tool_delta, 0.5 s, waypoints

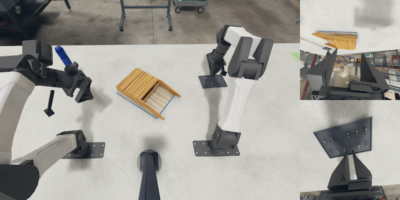R 371 595 568, -1 100 6, -100 -1 -6, 14. L -263 452 332, 47 75 46, -66 -3 75, 70. Camera 1392, 0 84 55, 100 0 0

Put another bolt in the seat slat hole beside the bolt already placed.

R499502508499501500500
